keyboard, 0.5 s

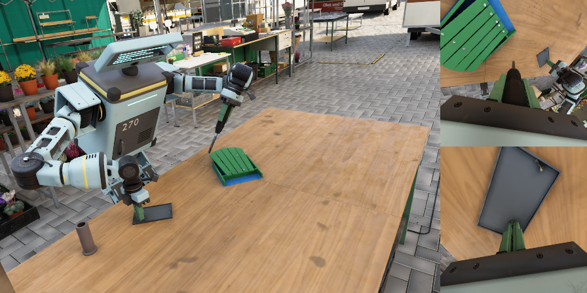R -364 708 986, 0 100 0, 74 0 -67, 2. L -29 463 1298, -46 85 -25, -47 -47 -75, 32. Base. Camera 1484, -4 41 91, 100 9 0

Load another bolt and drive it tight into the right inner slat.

R> d3 r37 w2 x2 L> x32
